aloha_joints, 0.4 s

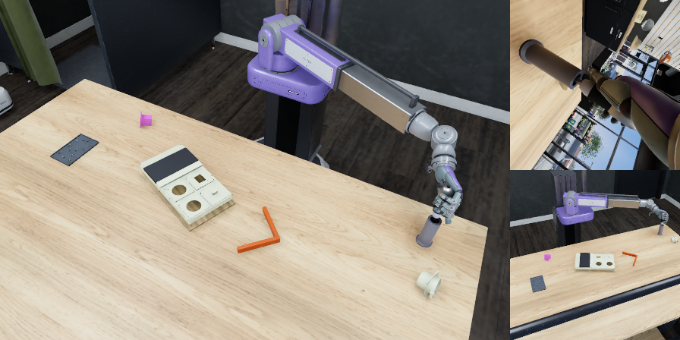R joints -65 89 271 -65 -50 -11, 578 713 159, 88 -36 -31, 33 93 -15, 0, tips 64 96 79, 22 53 94, 5 41 86, -11 39 82, -28 41 76. Torso joints 530. Base. Camera 1425 620 1021, -62 -33 -71, -48 88 1
[-1.131, 1.549, 0.271, -1.142, -0.868, -0.192, 0.00, 0.064, 0.096, 0.079, 0.022, 0.053, 0.094, 0.005, 0.041, 0.086, -0.011, 0.039, 0.082, -0.028, 0.041, 0.076, 0.530, 0.000, 0.000, 0.000]

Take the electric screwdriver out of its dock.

[-1.132, 1.630, 0.272, -1.084, -0.904, -0.286, 0.00, 0.064, 0.096, 0.079, 0.021, 0.049, 0.090, 0.005, 0.039, 0.081, -0.011, 0.038, 0.078, -0.028, 0.040, 0.074, 0.530, 0.000, 0.000, 0.000]
